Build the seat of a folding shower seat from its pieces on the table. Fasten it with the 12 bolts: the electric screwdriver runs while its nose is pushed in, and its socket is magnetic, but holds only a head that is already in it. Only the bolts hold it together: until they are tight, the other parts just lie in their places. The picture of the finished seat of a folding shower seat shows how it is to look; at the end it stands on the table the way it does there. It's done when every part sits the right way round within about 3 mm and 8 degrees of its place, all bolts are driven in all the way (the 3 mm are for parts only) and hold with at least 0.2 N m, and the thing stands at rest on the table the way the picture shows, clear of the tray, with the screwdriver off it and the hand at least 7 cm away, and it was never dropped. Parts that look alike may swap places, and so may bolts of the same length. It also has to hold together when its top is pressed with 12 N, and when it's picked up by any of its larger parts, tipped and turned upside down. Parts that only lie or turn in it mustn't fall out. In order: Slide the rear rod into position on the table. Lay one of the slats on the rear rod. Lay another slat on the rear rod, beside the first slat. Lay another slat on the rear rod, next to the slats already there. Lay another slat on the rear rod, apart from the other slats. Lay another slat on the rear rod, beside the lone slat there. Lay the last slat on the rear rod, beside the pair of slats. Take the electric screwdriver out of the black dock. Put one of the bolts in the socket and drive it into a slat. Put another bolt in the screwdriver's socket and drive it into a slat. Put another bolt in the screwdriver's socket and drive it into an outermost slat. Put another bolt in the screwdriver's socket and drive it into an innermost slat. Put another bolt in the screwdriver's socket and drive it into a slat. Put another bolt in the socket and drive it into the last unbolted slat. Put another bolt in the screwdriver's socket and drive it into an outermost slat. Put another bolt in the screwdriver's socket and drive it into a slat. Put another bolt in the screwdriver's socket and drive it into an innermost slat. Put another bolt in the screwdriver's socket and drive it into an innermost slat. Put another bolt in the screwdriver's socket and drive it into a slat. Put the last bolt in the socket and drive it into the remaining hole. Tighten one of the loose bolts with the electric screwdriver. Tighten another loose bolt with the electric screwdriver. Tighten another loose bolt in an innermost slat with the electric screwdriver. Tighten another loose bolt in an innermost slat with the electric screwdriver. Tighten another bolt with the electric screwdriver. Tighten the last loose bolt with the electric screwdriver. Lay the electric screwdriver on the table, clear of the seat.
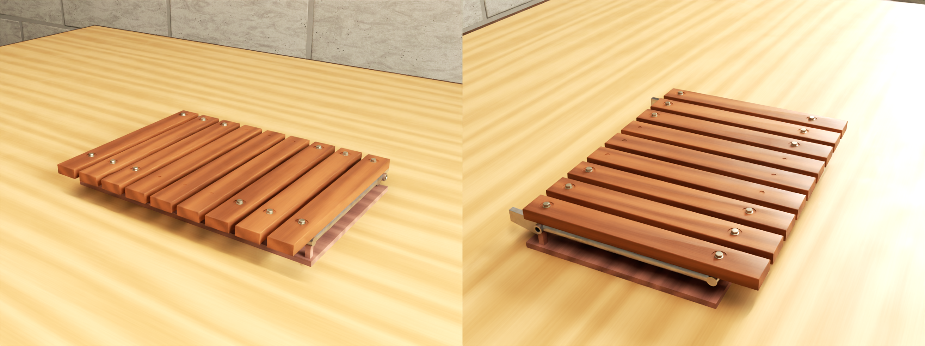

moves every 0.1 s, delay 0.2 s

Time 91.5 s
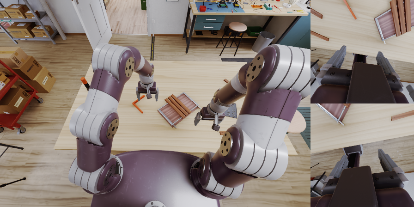C556 R566663326500600500600500497094e557543296 L488664366499600499600501497094e472558319

R499499499 L499499499
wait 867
R500499499500500500460
R498502501500501500460
R496506505500503500460
R493513510500506500474
R490521516501510500500
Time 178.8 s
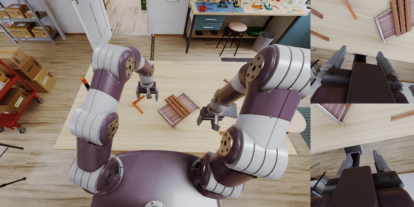C556 R566664326500600500600500496054e557544297 L488664366499600499600501497094e472558319

R488528522501514500500
R485534527500516500500
R484537529500517500500
R484537529501518500500
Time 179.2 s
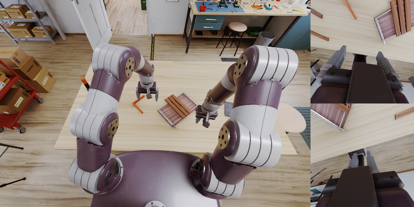C556 R562675335500600499598500478028e556555312 L488664366499600499600501497094e472558319

R484537529502519500500
R484537529502520500500
R484536528501520500500
R485536528501520500500
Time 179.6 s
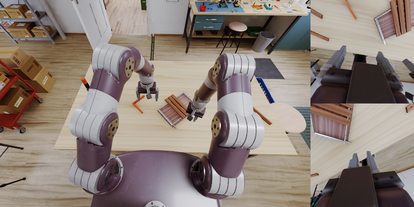C556 R555692348500600499587499452028e552572325 L488664366499600499600501497094e472558318

R486535527502519500500
R487534524502517500500
R489531518501513500500
R492527511501509501500
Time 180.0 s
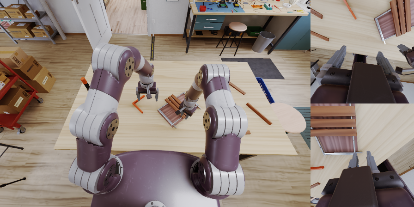C556 R549709360500600499569499428028e547589334 L488664366499600499600501497094e472558318

R495521505502505501500
R498513502
R500506500
hold
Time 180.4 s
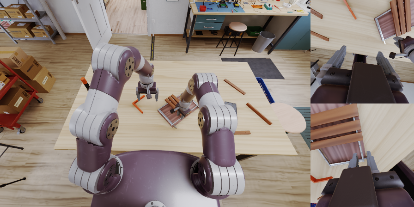C556 R546719365500600499561499420028e546598336 L488664366499600499600501497094e472558318

hold
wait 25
R500500499
R501504500
R502509502
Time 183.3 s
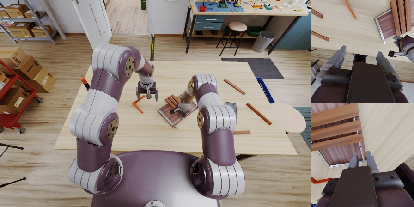C556 R546721365500600500560500420028e546600336 L488664366499600499600501497094e472558318

R503515503
R503519504500499499500
R502520503
R501518502500500500500
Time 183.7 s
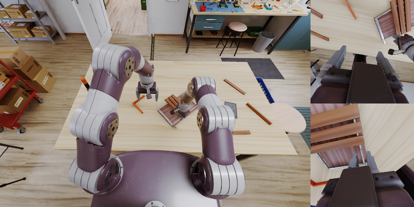C556 R547725367500600500561500420028e547604337 L488664366499600499600501497094e472558318

R501514501
R501510500
R500506500
R500503499
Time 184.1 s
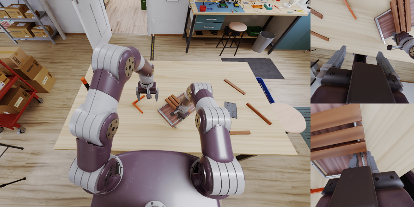C556 R548734368500600499561499421028e547614338 L488664366499600499600501497094e472558318

R500501499
hold
hold
hold
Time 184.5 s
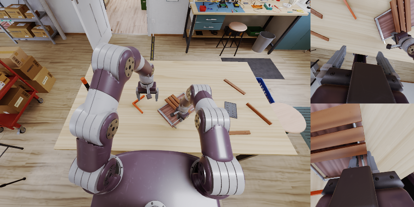C556 R548736368500600499561500421028e547616338 L488664366499600499600501497094e472558318

hold
hold
R499499499500500500472
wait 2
R500499499
hold
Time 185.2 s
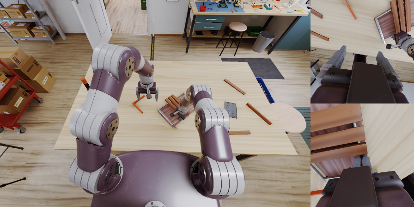C556 R548736368500600499561500421009e547616338 L488664366499600499600501497094e472558318

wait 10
R499499498
R497499496500501500500
R495499493500502500500
R493499490500503500500
R492499488499504500500 L499499498
R490499486499504500500
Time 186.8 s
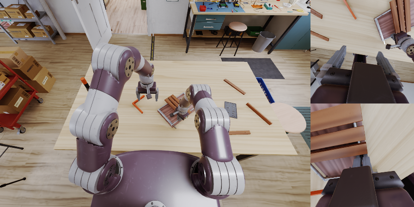C556 R547736367500600500560500420009e546615337 L488664365499600498600501497094e471558318

R489499484499505500500
R487498482499505501500
R486498480499505500500
R485498480499506500500
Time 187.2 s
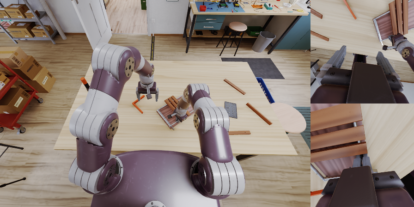C556 R543736362500600500554500416009e543613336 L488664365499600498600501497094e472558318

R484498480498506500500
R484498481498505500500
R483498483499505500500
R483499484500505501500
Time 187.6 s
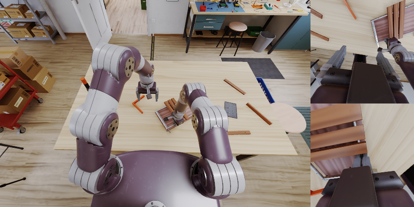C556 R537736356501600500546499411009e537611335 L488664365499600498600501497094e472558318

R483499484500505501500
R483499483499505500500
R483500484499505500500
R484500484498504500500
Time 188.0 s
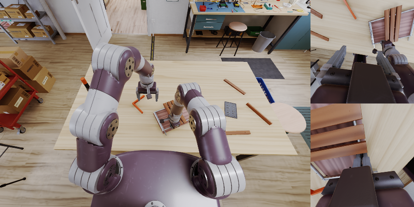C556 R530736350500600501538501408009e531610334 L488664365499600498600501497094e471558318

R486499486499503500500
R489499489500503500500
R492499492500503500500
R494499494
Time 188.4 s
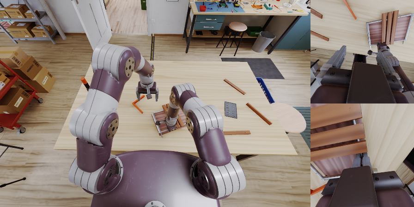C556 R524736346500600500532500405009e527610332 L488664366499600499600501497094e472558318

R495500495499501500500
R496500495499501500500
R497500496500501500500
hold
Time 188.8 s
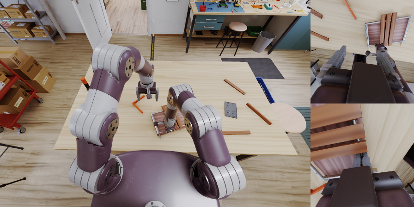C556 R522736344500600499530499404009e525610332 L488664366499600499600501497094e472558318

hold
hold
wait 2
R499500497500500500519
hold
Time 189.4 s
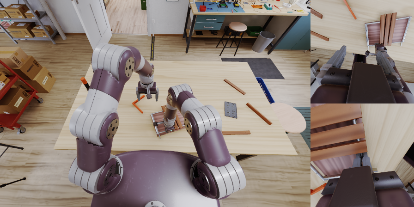C556 R522736344500600500529499404009e525610332 L488664366499600499600501497094e472558318

hold
hold
hold
hold
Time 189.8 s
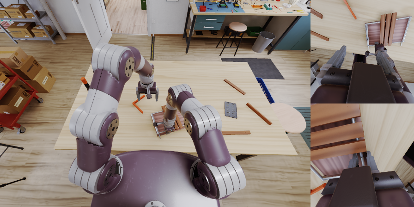C556 R522736344500600499529499404028e525610332 L488664366499600499600501497094e472558318

R500498499
R500495499
R500492499
R501486499
R501479500
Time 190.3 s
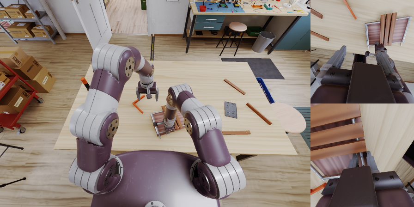C556 R522735343500600499529499404028e525608332 L488664366499600499600501497094e472558318

R500477499
R499479499
R499484499
R499488499
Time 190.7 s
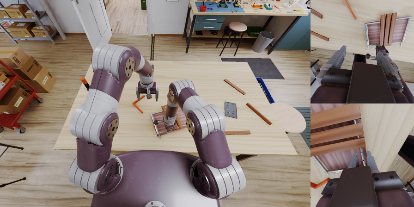C556 R522727343500600500529500404028e525601331 L488664366499600498600501497094e472558318

hold
R500498499
hold
hold
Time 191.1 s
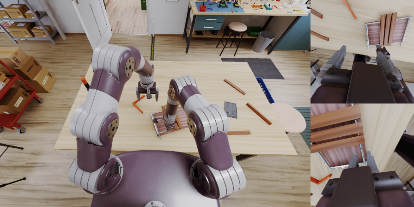C556 R522722343500600499529499404028e525596330 L488664366499600499600501497094e472558318

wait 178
R502496499500499500500 L497501498500499500500
R505492498500496500500 L492503498500498500500
R509486497500491500532 L484507496500495500460
R514478496500486500500 L475511494500492500460
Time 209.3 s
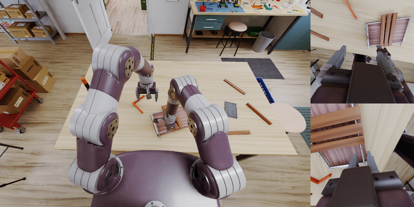C556 R523721343500600499532499405028e526595330 L487665366499600498600501499094e471558319

R520470493500481500500 L466514492501489500460
R524463491500477500500 L460517491501487500500
R527460491499476500500 L457519490500485500500
R528460491499476499500 L456521490500484501500
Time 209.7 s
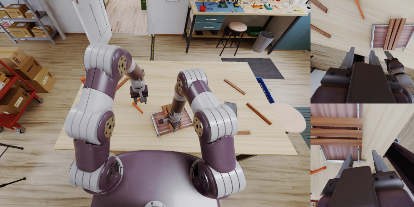C556 R531708341500600500557500418060e533582328 L473672363500600499599500515046e464559320

R528461490499476499500 L456521490500484501500
R528460489499476500500 L457520491500484501500
R528459489499476500500 L457520491500484501500
R528460490500476499500 L456520490501484501500
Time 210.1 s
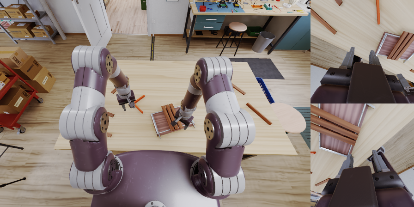C556 R542693337500600500580500440060e541569323 L456680359500600498593500536046e456562323

R527464491499478499500 L456520490501483501500
R524469492499482499500 L456521490500483501500
R519476494499486499500 L456522491500483501500
R513484496499490499500 L457522492500483501500
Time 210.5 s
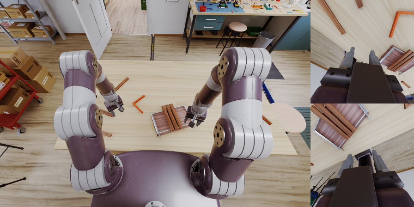C556 R554676333500600500596500471060e551554311 L437689356501600498581500558046e443568326

R507491498499494500500 L457521492501484501500
R503496499 L456521491501484501500
L456521491500484501500
L457520491500484501500
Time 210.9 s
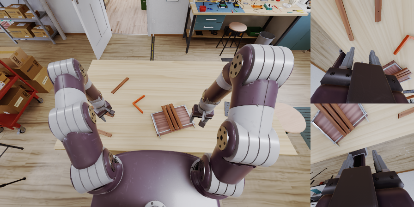C556 R558670332500600500599500484060e554549305 L415700352501600499561500579046e425579327

L459521491500485501500
L461522491500486501500
L467523493501488501500
L476525495501492501500
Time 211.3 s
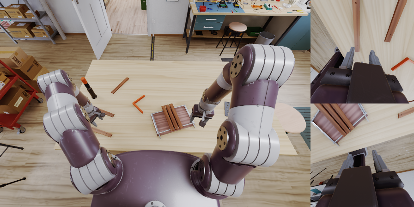C556 R559670332500600499599500484060e554549305 L397710348501600498541501591046e412590325

L485526496500495501500
L493524498500497501500
L498519499
L501512499
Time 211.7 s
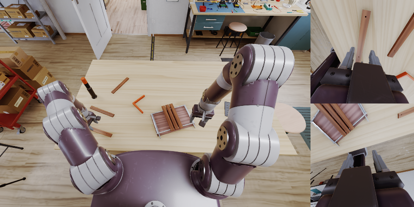C556 R559670332500600499599500484060e555549305 L390722347501600499532501595046e406601324

L501506499
hold
hold
L501499500
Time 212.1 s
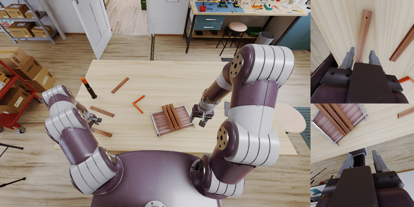C556 R559670332500600499599500484060e554549305 L390726347501600499532501595046e406605324

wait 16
L500500499
L499505498
L498511498
L497517498
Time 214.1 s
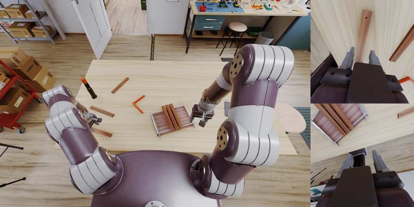C556 R559670332500600499599500484060e554549305 L389727347501600499532501595046e406606324

L497521498500499500500
L498520498
L500515498
L501509499
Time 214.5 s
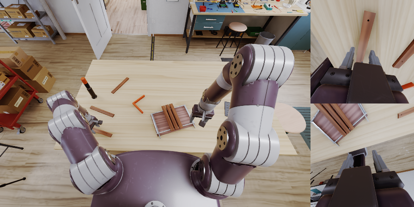C556 R559670332500600499599500484060e555549305 L388735346501600498531501595046e405613324

L501505499
L500502500
hold
hold
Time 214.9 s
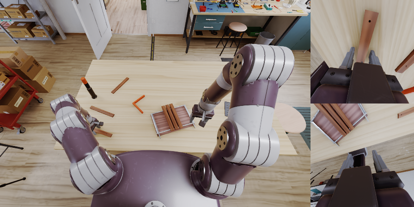C556 R559670332500600499599500484060e554549305 L388739346501600499531501595046e405618323

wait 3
L501499499500500500460
L501499499500500500460
L501499499500500500471
hold
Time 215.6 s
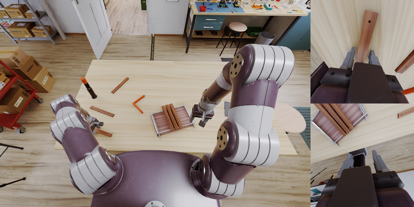C556 R559670332500600499599500484060e554549305 L388739346501600499531501595026e405619323

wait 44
R501500502502500500500 L500496499
R502501508504500499500 L500490499
R504502517508500499486 L500482499
R506503527513501498500 L501473499
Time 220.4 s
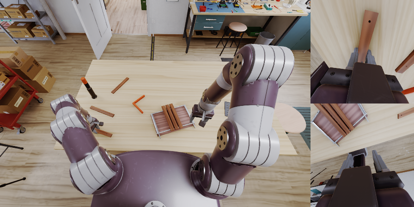C556 R559670333500600501599500484060e554549305 L388738346501600499531501595026e405617323

R509503537517501497500 L501467502501500501500
R511502546521500497500 L499465507504501503500
R513498550524501496500 L496468515508502506500
R513493550526501496500 L493474525513502510500
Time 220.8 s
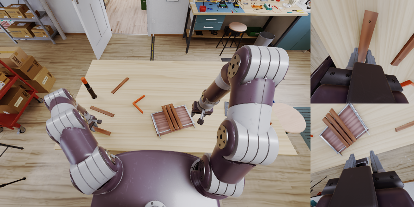C556 R561672345504598518599500483046e555551307 L388728347500600500531500595026e405607323

R513487550527501495500 L491479534518503513500
R513482549527501495500 L490481541522504516500
R511479546527501497500 L492480544525505518500
R506477543527501500500 L496477544526507519500
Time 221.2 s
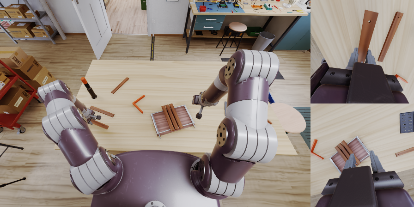C556 R567669370511582556598500482046e556558312 L384716360483596523537484592026e410597324

R497479538525500505500 L499473540523510520500
R487485531522497511500 L503471534520513521500
R475491524517494518500 L507471528516515522500
R464497515511490525500 L512473523511517523500
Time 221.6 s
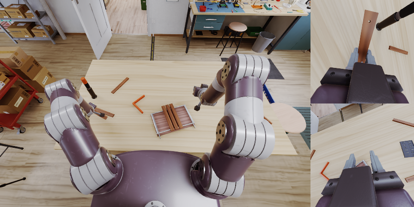C556 R567660389509556582598510483046e558564317 L382706379464574557555467577026e415598326

R458501508506487528500 L519478520508520521500
R457505501502486529500 L528483519507522518500
R457506494498485529500 L537486517506523515500
R459506489494484528500 L544489515505524512500
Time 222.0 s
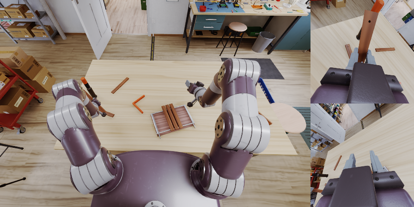C556 R551660395479542588589546500046e560572322 L389696389464551578583479552026e419600327

R462506485492484528500 L549491511504525510500
R464505482490484527500 L551492506505525509500
R467505478487483525500 L553493503505525509500
R471505475484483524500 L554493501505525508500
